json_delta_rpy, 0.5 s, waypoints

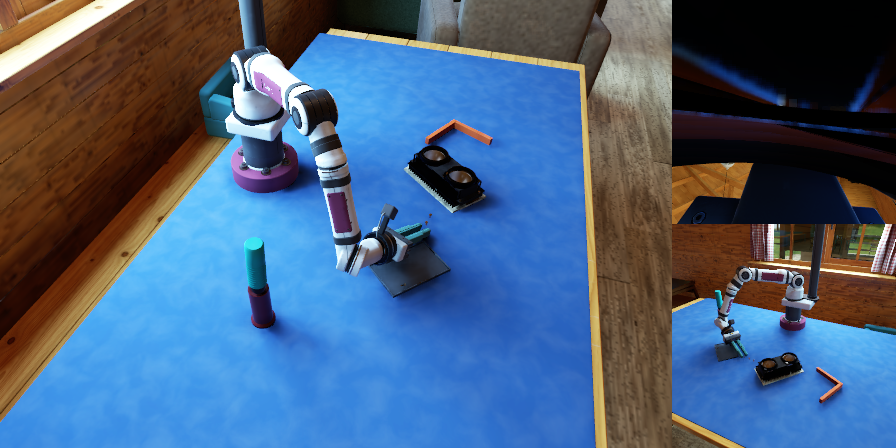R 428 -98 15, 43 83 -35, -89 45 -2, 13. Camera 486 -901 814, -22 67 -71, 95 31 0

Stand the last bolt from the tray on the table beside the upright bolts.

{"arm": {"position": {"x": -0.9, "y": -0.3, "z": 6.3}, "grip": 0.15}}
